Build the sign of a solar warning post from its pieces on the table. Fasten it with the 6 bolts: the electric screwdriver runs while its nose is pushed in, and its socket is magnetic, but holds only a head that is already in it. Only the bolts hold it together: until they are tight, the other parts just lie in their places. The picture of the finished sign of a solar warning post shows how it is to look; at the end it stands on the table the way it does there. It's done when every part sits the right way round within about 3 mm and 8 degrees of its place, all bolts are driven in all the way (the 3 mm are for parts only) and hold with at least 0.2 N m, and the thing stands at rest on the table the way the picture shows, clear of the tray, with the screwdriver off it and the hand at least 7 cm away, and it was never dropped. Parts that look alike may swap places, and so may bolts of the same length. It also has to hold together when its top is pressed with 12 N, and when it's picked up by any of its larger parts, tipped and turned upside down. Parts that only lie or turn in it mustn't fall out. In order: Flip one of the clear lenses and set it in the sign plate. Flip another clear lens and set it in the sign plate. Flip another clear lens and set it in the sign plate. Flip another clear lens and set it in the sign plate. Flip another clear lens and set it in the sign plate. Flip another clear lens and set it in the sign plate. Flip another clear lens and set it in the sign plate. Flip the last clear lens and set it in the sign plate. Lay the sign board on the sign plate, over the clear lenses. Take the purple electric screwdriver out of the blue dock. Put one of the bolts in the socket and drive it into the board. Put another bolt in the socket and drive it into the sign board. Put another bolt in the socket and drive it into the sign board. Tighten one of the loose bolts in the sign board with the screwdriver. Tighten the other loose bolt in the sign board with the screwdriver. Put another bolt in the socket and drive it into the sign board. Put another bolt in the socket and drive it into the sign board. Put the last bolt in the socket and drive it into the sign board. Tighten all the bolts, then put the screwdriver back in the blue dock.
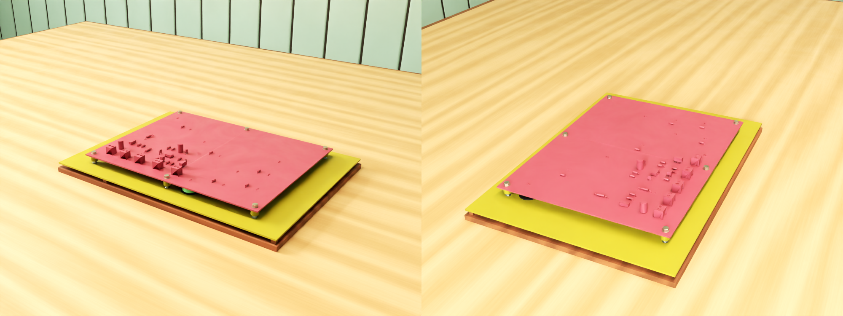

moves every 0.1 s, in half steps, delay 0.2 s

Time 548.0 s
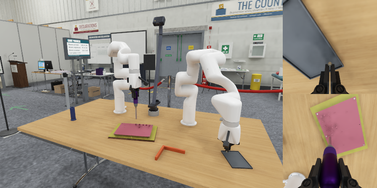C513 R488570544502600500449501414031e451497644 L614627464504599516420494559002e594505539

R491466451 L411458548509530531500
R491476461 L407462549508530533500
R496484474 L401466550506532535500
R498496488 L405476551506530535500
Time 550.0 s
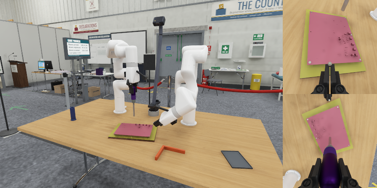C513 R486562531502600500449501414031e451498633 L518614514429558539534479592002e586499555

L416514545488508526500
L422510542491506520500
L435504534494502513500
L448500529
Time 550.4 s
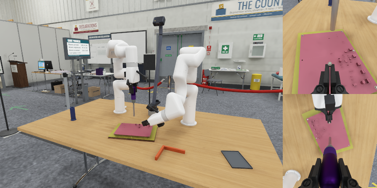C513 R486562531502600500449501414031e451498633 L498617525420545541544497590002e580502549

L464500516498498502500
L475498510
L487500506
L494500503
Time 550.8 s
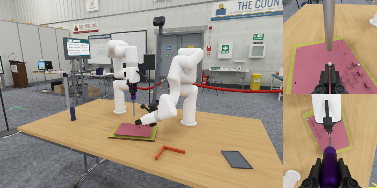C513 R486562531502600500449501414031e451498633 L490617529419543540544499590002e577503549

hold
hold
hold
hold
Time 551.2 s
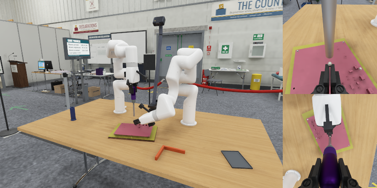C513 R486562531502600500449501414031e451498633 L489617530419543540544499590002e577503549

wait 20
R500500500
R500504500
R500510502
R498514502
R498518502
R498518500
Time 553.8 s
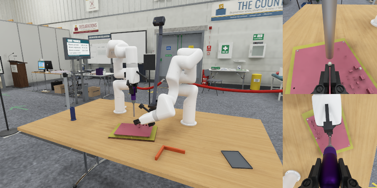C513 R486564532502600500449501414031e451498633 L489617530419543540544499590002e577503549

R498518500
R498514500
R498508502 L500498500
R498502500
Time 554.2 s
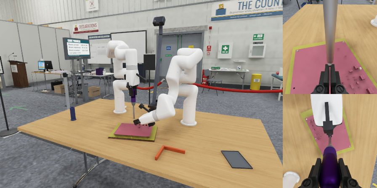C513 R486567532502600500449501414031e451498633 L489617530419543540544499590002e577503549

hold
hold
hold
hold
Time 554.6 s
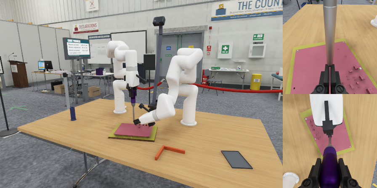C513 R485568532502600500449501414031e451498633 L489617530419543540544499590002e577503549

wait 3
R500500500
hold
R500502502
R500502500
hold
R500500500
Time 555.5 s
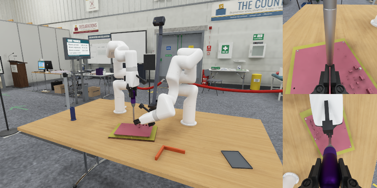C513 R485569532502600500449501414031e451498633 L489617530419543540544499590002e577503549

hold
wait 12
R500500500500506500500
R500498500500522500500
R500498500500534500500
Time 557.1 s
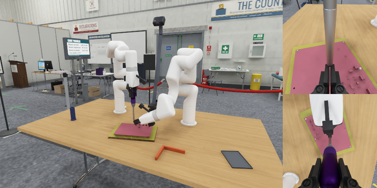C513 R485569532502600500448501415031e451498633 L489617530419543540544499590002e577503549

R500500500500540500500
R500500500500540500500
R500498502500538500500
R500496502500538500500
